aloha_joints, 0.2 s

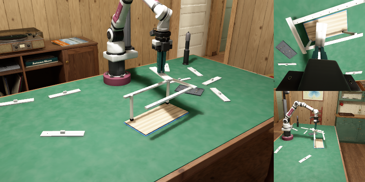R joints 3 29 86 -23 77 -11, 435 -22 203, -1 -1 -100, -23 -97 1, 7. Camera 1231 -710 570, -75 52 -41, 57 82 0
[0.044, 0.505, 1.504, -0.393, 1.343, -0.190, 0.09]

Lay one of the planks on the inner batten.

[-0.047, 0.609, 1.393, -0.388, 1.345, -0.345, 0.00]
